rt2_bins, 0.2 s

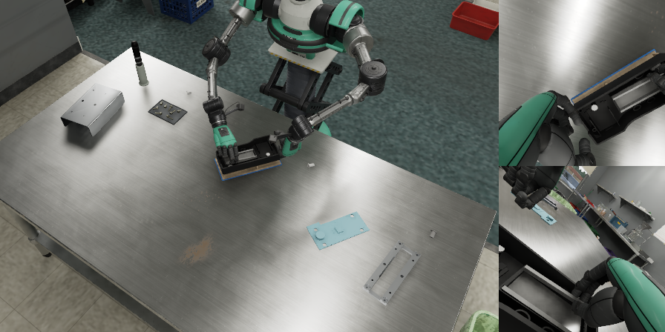R 667 77 68, 23 28 -93, 52 77 36, 1, tips 15 38 124, 24 54 125, 6 54 125, -10 43 56, -22 41 51. L 545 196 134, -44 -77 -46, -27 -38 89, 11, tips 18 -28 106, 18 -65 108, 7 -44 74, -10 -40 66, -21 -39 60. Base. Camera 1525 736 1349, -52 -36 -77, -56 83 -1

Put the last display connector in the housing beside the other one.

0 129 129 126 130 132 128 255 128 128 128 128 128 128 128 128 128 128 128 128 128 128 128 128 128 128 128 128 128 225 128 128 128 128 128 128 128 128 128 128 128 128 128 128 128 128 128 128
